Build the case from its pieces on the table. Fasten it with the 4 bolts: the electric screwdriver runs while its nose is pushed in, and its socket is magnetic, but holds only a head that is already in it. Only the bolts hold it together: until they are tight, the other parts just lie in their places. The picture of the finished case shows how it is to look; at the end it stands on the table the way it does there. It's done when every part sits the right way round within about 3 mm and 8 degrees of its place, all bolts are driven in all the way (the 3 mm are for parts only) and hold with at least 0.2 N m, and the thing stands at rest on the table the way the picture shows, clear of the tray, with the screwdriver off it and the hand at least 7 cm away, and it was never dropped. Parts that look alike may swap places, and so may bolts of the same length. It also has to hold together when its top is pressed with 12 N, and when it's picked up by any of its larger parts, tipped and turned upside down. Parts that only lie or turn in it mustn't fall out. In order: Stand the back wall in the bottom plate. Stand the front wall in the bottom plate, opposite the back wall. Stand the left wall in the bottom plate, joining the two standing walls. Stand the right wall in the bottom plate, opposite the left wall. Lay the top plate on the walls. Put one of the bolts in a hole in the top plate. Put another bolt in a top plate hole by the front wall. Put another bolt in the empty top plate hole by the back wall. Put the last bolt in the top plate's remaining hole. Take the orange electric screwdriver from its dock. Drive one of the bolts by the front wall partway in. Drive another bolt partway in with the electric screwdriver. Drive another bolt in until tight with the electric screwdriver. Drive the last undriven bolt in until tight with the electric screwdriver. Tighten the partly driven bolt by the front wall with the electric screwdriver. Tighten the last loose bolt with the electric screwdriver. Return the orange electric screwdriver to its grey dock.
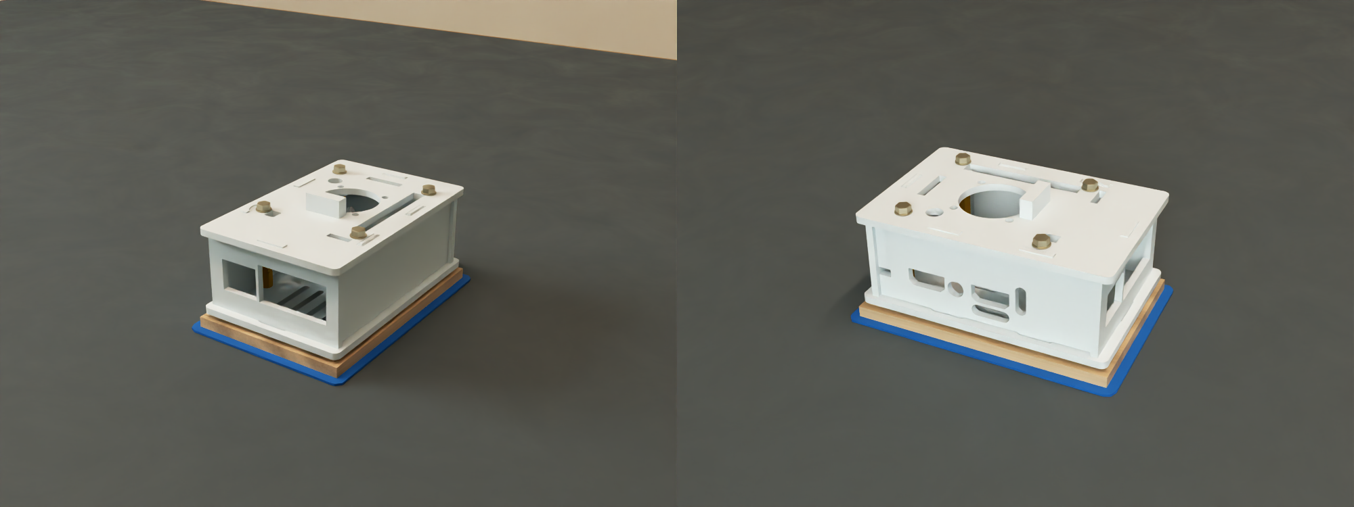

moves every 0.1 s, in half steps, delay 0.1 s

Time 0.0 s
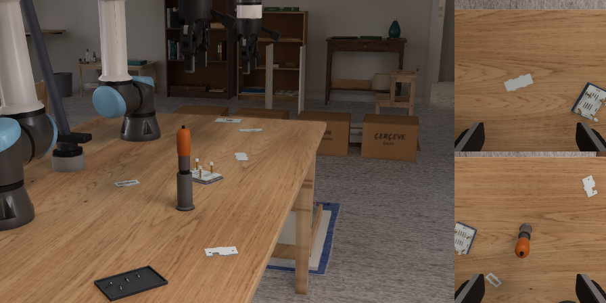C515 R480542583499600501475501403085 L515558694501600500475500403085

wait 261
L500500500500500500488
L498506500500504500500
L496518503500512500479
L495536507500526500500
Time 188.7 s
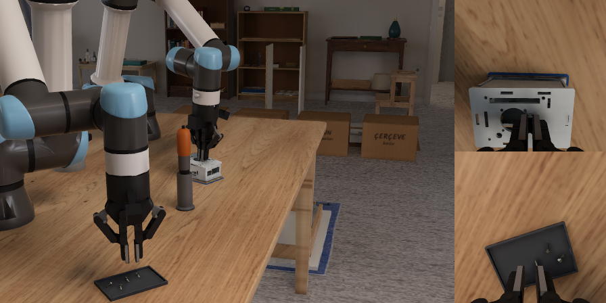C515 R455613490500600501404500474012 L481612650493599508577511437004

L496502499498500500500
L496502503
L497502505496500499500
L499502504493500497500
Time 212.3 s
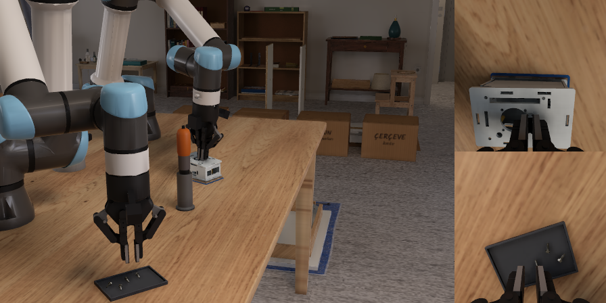C515 R455613490500600501404500474012 L480612650493599511576513437004

L498498502505500507500
hold
L500502500500500498500
hold
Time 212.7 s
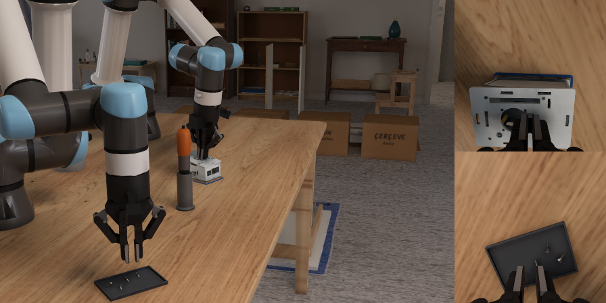C515 R455613490500600501404500474012 L480611650490599513576516437004

hold
hold
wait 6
L500500498
hold
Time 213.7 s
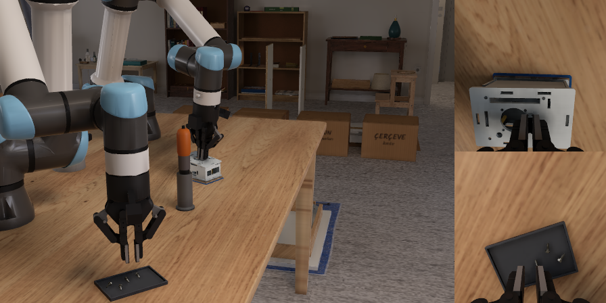C515 R455613490500600501404500474012 L480612650491599513576515437004

L500498498
hold
L500498498
L500498498500502500500
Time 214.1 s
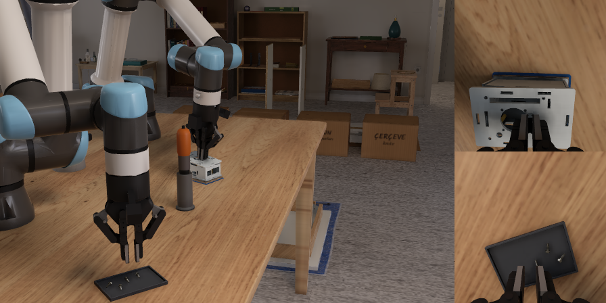C515 R455613490500600501404500474012 L480611650491599513576515437004

L502498500500500500500
L502498500500498500500
L500498500500500500500
L498498500
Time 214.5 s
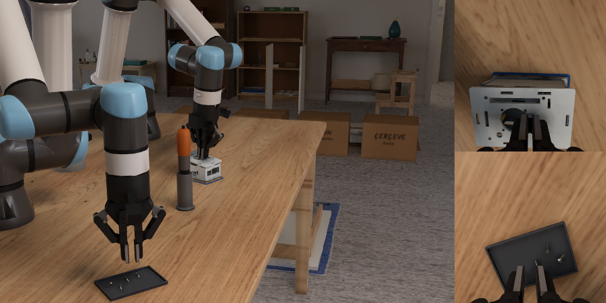C515 R455613490500600501404500474012 L481611649491599513576515437004

hold
L500498500500498500500
L500496500
L500494500500500500500
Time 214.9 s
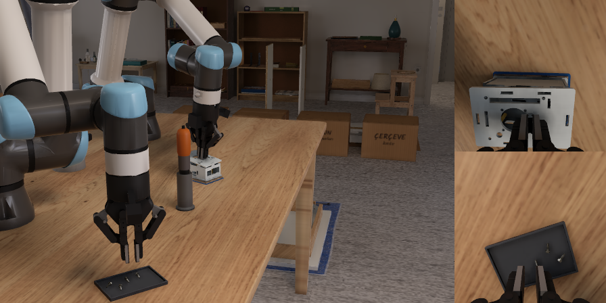C515 R455613490500600501404500474012 L480610650491599513576515437004

hold
L500496498503500504500
L501496496505500505500
L501496496505500505500
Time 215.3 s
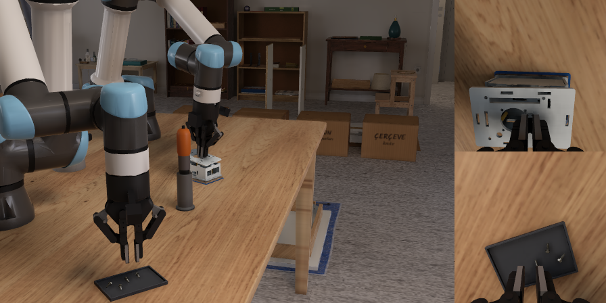C515 R455613490500600501404500474012 L480609649489598514576517437004

L502498498505500503500
L502498498505500503500
hold
hold
